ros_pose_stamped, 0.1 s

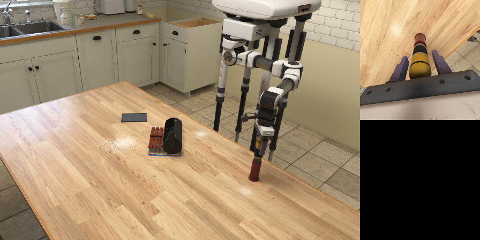R 598 468 168, 0 0 -100, -65 -76 0, 56. Base. Camera 1571 998 891, -60 -63 -50, -74 67 4
pose: {position: {x: 0.5984, y: 0.4679, z: 0.1676}, orientation: {x: -0.938, y: 0.347, z: -0.001, w: 0.002}}
gripper: {position: 0.0557}
base: {forward: 0.0000, left: 0.0000, turn_left: 0.000}

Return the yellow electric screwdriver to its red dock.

pose: {position: {x: 0.5982, y: 0.4679, z: 0.1681}, orientation: {x: -0.938, y: 0.346, z: -0.002, w: 0.002}}
base: {forward: -0.0001, left: 0.0001, turn_left: 0.000}
